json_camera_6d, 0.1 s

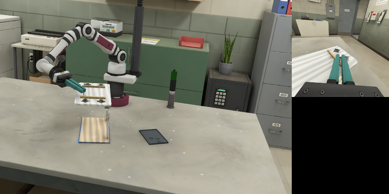R -280 -31 1401, 80 48 -36, -51 24 -83, 6. Camera 669, 9 -94 -32
{"arm": {"position": [-0.280, -0.031, 1.401], "rotation": [0.311, -0.843, -0.439, -0.510, 0.241, -0.826], "gripper": 0.006}}

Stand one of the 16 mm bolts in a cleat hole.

{"arm": {"position": [-0.282, -0.029, 1.401], "rotation": [0.321, -0.839, -0.439, -0.510, 0.238, -0.827], "gripper": 0.000}}
